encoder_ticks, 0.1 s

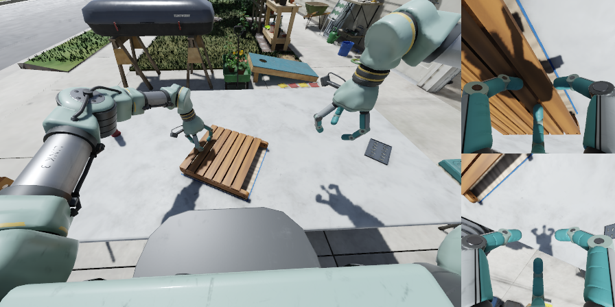R joints 120 59 -108 108 -111 114 -80, 443 -332 1032, -1 0 -100, 0 -100 0, 60, tips 0 -38 140, 33 19 140, -33 19 139. L joints 92 17 -118 58 -80 78 73, 601 108 815, -11 -22 -97, 43 87 -24, 54, tips 0 35 136, 30 -18 137, -31 -17 137. Torso joints 320. Base. Head -2 50. Camera 102 -4 1350, 63 -3 -77, -4 -100 0
3417,2716,821,3276,788,3349,1134,60,0,-38,140,33,19,140,-33,19,139,3093,2240,708,2710,1136,2932,2878,54,0,35,136,30,-18,137,-31,-17,137,320,0,0,2048,2020,2622

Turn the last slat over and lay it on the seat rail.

3417,2717,821,3277,788,3350,1134,60,0,-38,140,33,19,140,-33,19,140,3099,2244,707,2721,1134,2931,2885,58,0,35,136,32,-20,140,-33,-18,138,320,0,0,2048,2018,2622
